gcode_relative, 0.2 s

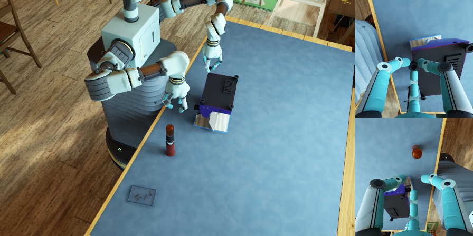R 396 -312 1073, 0 0 -100, -85 52 0, 37, tips 0 -27 147, 23 13 147, -23 13 147. L 422 42 1001, -1 0 -100, 88 48 0, 20, tips 0 17 146, 16 -9 146, -17 -9 146. Base. Camera 713 -1063 2034, -24 57 -79, 92 40 1

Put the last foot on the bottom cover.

T1 G91 G1 X0.0 Y0.0 Z0.0 A0.0 B0.0 C0.0 S37.2
T2 G91 G1 X0.1 Y-0.5 Z-0.6 A0.0 B0.1 C0.0 S5.2
